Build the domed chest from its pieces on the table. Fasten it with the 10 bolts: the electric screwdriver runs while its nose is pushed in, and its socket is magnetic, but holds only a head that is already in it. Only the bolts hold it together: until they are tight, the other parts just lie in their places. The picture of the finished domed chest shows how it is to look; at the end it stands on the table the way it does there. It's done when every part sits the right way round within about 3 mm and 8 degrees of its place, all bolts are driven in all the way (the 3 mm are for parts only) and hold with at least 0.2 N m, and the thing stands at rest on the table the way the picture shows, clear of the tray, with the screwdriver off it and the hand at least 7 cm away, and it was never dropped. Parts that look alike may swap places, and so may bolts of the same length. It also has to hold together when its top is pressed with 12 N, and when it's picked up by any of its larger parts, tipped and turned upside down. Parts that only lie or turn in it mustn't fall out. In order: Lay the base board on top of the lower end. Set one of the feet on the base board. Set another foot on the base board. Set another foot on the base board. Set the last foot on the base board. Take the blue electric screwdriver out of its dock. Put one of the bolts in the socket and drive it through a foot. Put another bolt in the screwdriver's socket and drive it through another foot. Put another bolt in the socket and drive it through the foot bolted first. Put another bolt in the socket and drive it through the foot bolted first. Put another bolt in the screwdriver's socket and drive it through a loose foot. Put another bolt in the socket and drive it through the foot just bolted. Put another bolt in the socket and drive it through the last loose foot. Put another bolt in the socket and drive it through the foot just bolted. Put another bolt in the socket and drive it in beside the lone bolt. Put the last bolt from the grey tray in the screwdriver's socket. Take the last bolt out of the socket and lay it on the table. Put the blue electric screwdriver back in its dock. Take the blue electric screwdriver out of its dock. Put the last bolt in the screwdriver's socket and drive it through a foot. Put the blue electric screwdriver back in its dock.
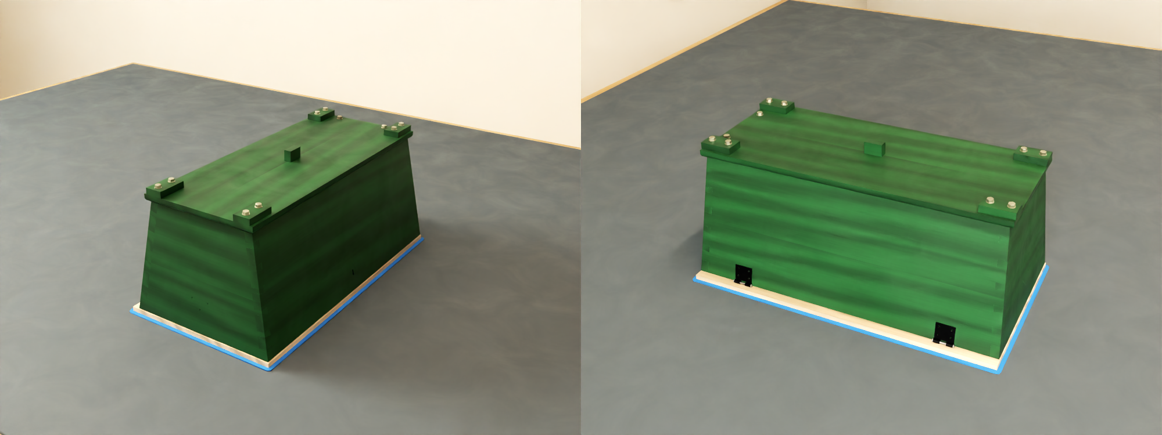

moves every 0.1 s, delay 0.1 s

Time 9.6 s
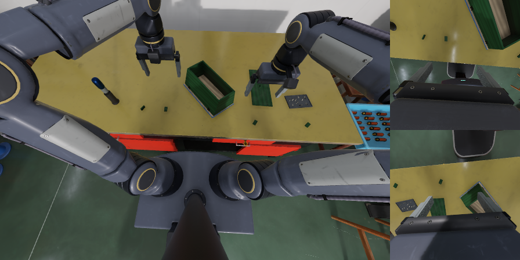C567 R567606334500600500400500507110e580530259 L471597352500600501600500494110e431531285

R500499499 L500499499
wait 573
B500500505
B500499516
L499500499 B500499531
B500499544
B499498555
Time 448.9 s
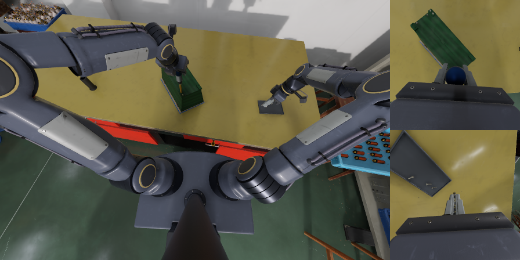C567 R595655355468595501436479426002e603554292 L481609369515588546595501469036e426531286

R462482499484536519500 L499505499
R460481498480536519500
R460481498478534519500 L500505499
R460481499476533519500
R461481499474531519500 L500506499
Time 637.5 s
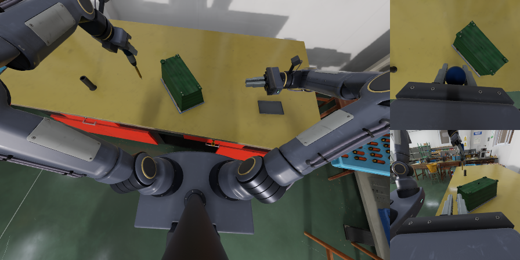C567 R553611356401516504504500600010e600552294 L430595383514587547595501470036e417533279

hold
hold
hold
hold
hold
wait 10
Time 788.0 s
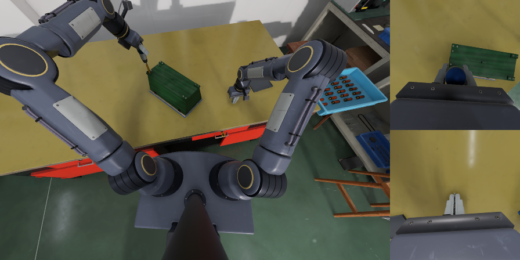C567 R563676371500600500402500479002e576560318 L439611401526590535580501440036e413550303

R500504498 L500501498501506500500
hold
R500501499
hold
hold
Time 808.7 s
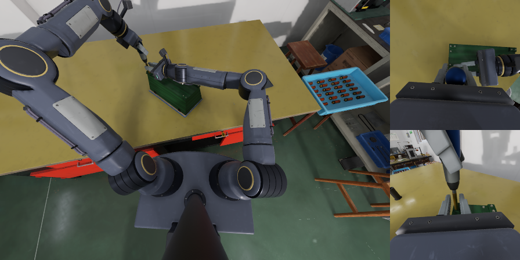C567 R437630399416524549550500587020e556600337 L440611401529590534575501434036e412551304

R495500502
R498501501
hold
hold
hold
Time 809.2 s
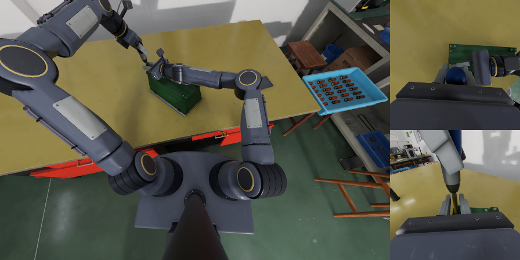C567 R434631400416524549550500587020e552600337 L440611401529590534575501434036e412551304

hold
hold
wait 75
R501499499500500500480
hold
hold
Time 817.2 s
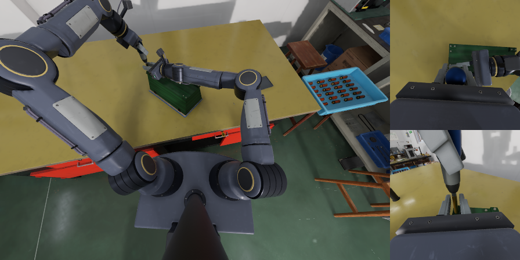C567 R434631400416524549550500587020e552600337 L440611401529590534575501434036e412551304

hold
hold
hold
hold
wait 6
R501499499500499500500 L500501500500498500500
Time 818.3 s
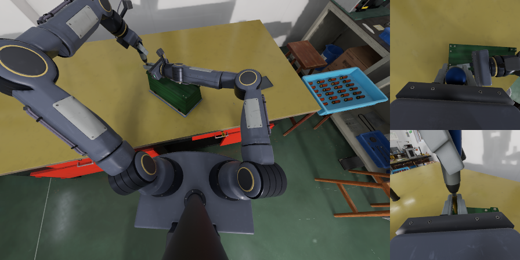C567 R434631400416524549550500587010e552600337 L440611401529590534575501434036e412551304

R500500498500492500500 L499501500500492500500
R499499497500486500500 L498501500500485500500
R500499497500483500500 L498500500500482500500
R500499497500482500500 L498500500500481501500
R500499497500482500500 L499500500500481501500
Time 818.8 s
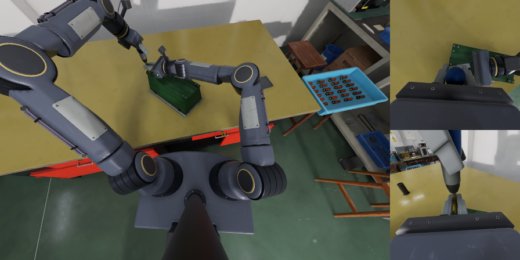C567 R434631400408524532533500594010e547591336 L439611401522590538586500449036e414549302

R500499497500484500500 L498500499500483500500
R500500497500490500500 L499500499500489500500
R500500498500497500500
hold
L500501499500499500500
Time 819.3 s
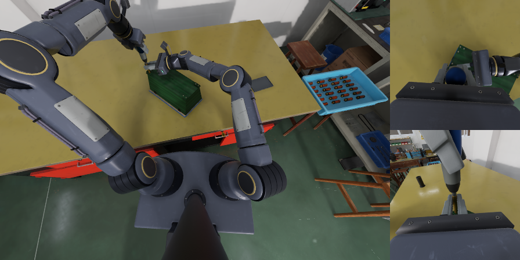C567 R434631399404524510511500599010e539593335 L438611402513590542595501470036e418545301

hold
hold
hold
hold
hold
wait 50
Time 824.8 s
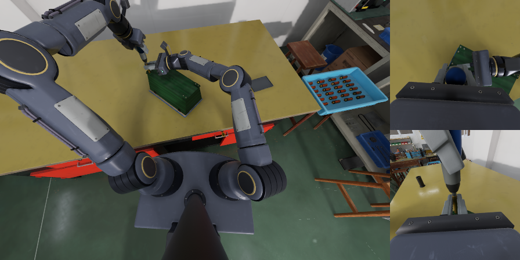C567 R434631399404524511511500599010e539593335 L438611402513590542596500470036e418545301

hold
hold
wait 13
R500500498500500500515 L500500498
R500500498500500500509
hold
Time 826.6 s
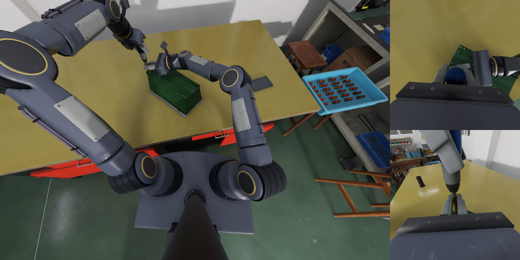C567 R434631399404524511511499599010e539593335 L438611401513590543596500470036e418545301

hold
R501498500 L500500499500500500500
R502498500500502500500 L501500499500502500500
R501498500500506500500 L501500499500505500500
R501498501500511500500 L501500499500510500500
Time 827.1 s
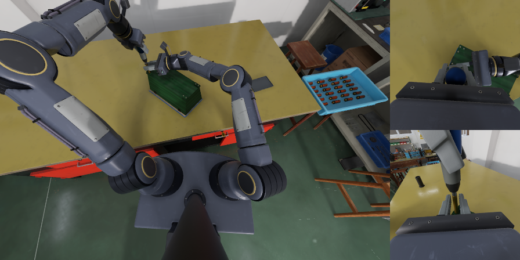C567 R433631399404524513513500599019e539593335 L438611401514590542595501468036e417545301

R501498501500515500500 L501500498500515500500
R502499501500518500500 L502500498500518501500
R502500501500519500500 L502501498500519501500
R502501501500520500500 L502501498500520500500
R502500501500520500500e517554508 L502501497500520500500
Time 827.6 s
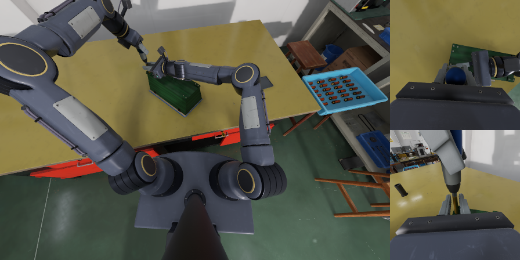C567 R433631400412524542543500590019e548592336 L439611401526590536581501441036e414549303

R503499502500520500500 L502501497500520500500e492512511
R504497502501520500500 L502501497500520501500
R504497502501520500500 L501501497500520500500
R503500501500518501500 L501501497500518500500
R502499500500514501500 L501501498500513500500
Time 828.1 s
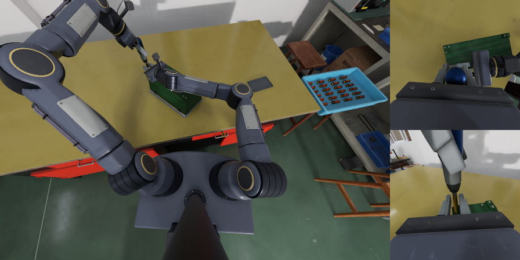C567 R435632401433525570573499569019e550617338 L440611400537590524553500415036e410556308

R502498499501509500500 L501501498500509501500
R501499500501504500500
hold
R501499499500501500500
hold
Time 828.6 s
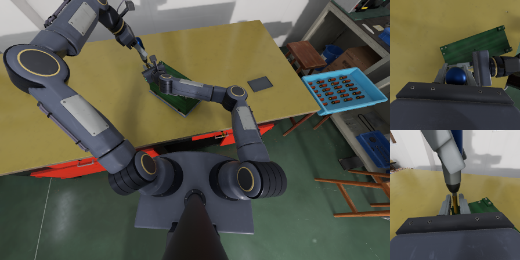C567 R435631401442524578580499560019e546621337 L441611400539590519544500410036e410558311

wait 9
R500499499500500500481
hold
R501499499
hold
hold
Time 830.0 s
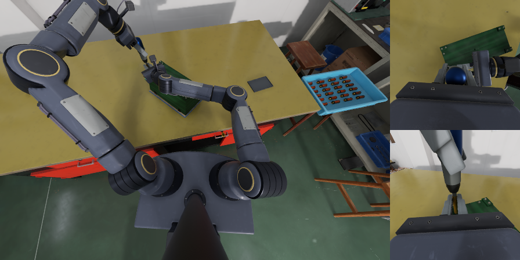C567 R435631401442524578580499560010e545620337 L440611400539590519544500410036e410558311

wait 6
R500499498500499500500
R499500498500492500500e508502500 L500501500500493500500
R499500497500484500500 L499501501500485500500
R498500496500481500500 L499501501500481501500
R498501496500480499500 L499501501500479501500
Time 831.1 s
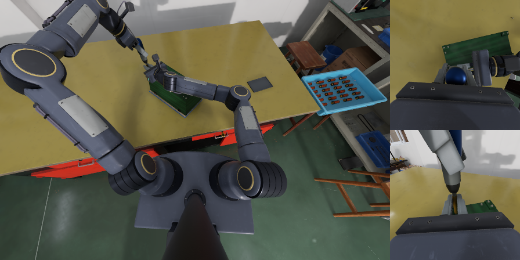C567 R434632401431524568570500572010e549621337 L440612400536590525556500417036e410557309

R498501495500479499500 L499501501500479500500
R498502495500480500500 L498501501500480500500
R499500496500484500500 L499500500500482500500
R499499497500486500500 L498500500500483500500
R500498498500485499500e477478493 L498501500500484500500
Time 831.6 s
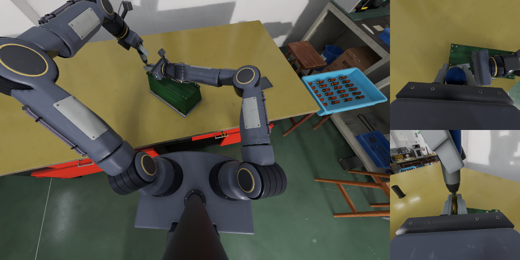C567 R434632400411523539541500591010e549595337 L439612401525590536582500442036e413550303

R500498498500485499500 L498500500500484501500
R500498497500485500500 L499500499500484501500
R500498497500485500500 L498500499500484501500
R501498497500489500500 L498500499500488500500
R501498498500495500500 L499501499500494500500
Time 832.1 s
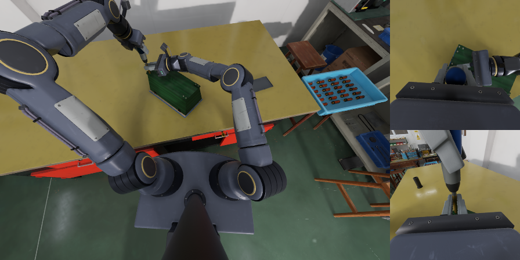C567 R434632399404524513513500599010e539591335 L438611402514590542595500468036e417546301

hold
hold
hold
hold
hold
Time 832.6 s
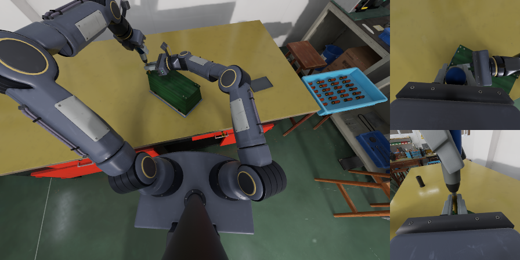C567 R434632399404525510511500599010e538592335 L438612401513590542595500470036e418545301

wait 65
R501498499500500500514 L500500498
R501498499500500500512
hold
hold
hold
hold
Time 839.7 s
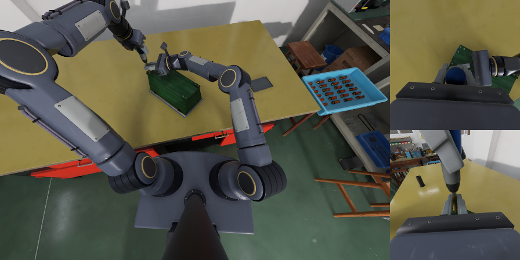C567 R434632399404525510511500599011e538592335 L438611401513590543596500470036e418545300

hold
R504500498
R508498497
R515495497e516497502
R521493497
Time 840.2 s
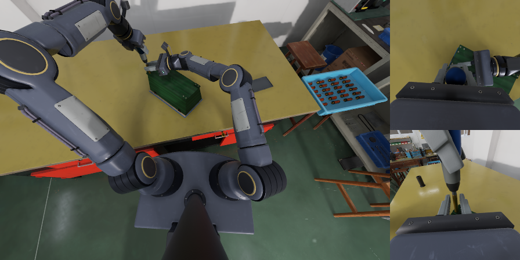C567 R435631398404525511511500599022e539591335 L438611401513590543595500470036e418545300

R523489497
R523485495499500498508 L500500499
R528484492495501491500
R532487488491502484500
R540493483488504476500 L500499498
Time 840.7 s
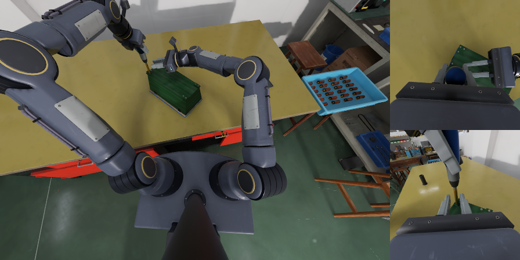C567 R448625396405530511512502599029e550581333 L438611401513590542595500470036e418545301

R547501480485507470500 L500498498
R552505480485509468500 L500495498
R555507480485511466500 L500490499
R557507479486512465500 L501486499
R558506478488513465500 L501485498
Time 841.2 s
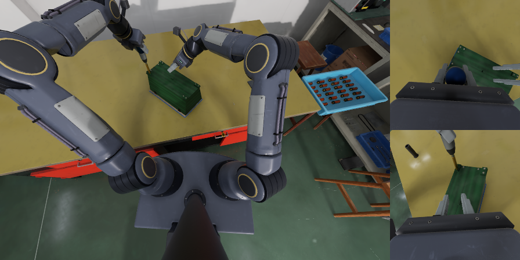C567 R473626387435576508531517593030e545554316 L438610401513590542596500470036e418545300

R557508479491514466500 L501490499
R554510480492514467500 L501493499
R544515483494511472500 L501495499
R530521488497507480500
R517519493498504489500
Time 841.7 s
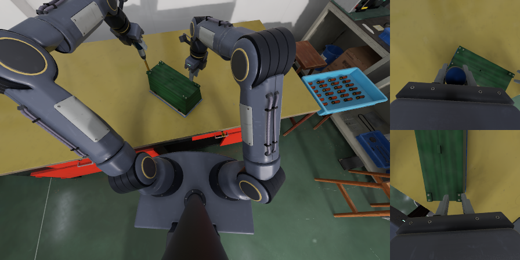C567 R501631376490599502560505579030e533547306 L438606401513590542596500471036e419544300

R508514497499502495500
R503507499
R501502499
hold
hold
